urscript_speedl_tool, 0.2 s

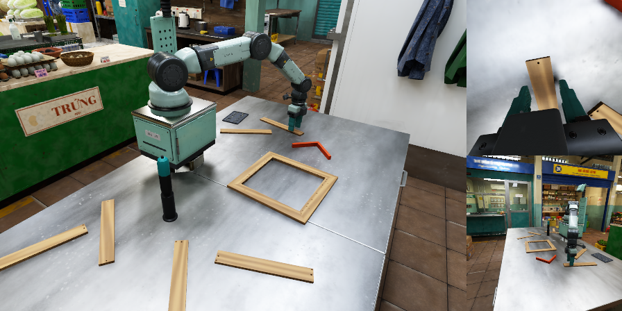R 327 618 1276, 0 100 0, -70 0 -71, 49. Camera 649, 1 53 85, 100 -2 0

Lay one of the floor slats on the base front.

speedl(in_tool([0.000, -0.003, 0.053, 0.00, 0.00, 0.00]), a=5)
rq_move(122)
